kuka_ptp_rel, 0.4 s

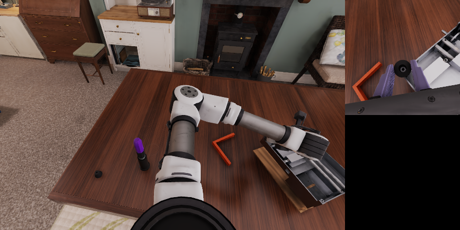R joints -11 87 99 115 140 95 -105, 698 -323 163, 70 -1 -71, -1 -100 0, 31. Torso joints 677. Base. Head 10 48. Camera 248 13 706, 66 11 -74, 17 -99 0

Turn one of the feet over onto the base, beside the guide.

PTP_REL {A1 -0.44, A2 -0.60, A3 0.51, A4 -0.01, A5 0.59, A6 -1.01, A7 0.01}
GRIP(20.0)
